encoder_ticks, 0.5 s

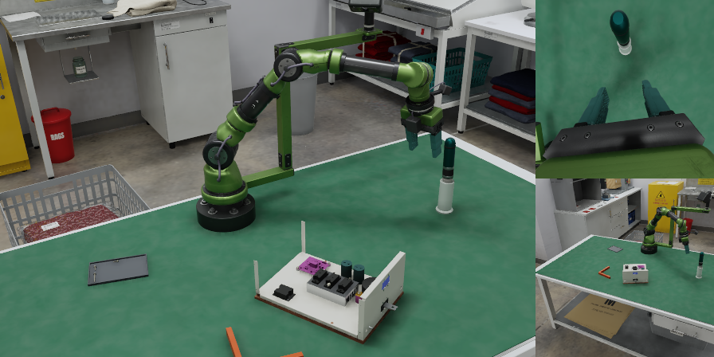R joints -54 35 -9 63 -8 89 92, 316 442 232, -7 26 -96, 96 28 1, 60. Camera 1417 -569 905, -79 40 -46, 47 88 -4
1430,2442,1948,2769,1962,3059,3090,60

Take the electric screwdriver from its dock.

1399,2437,2006,2745,1925,2964,3450,60
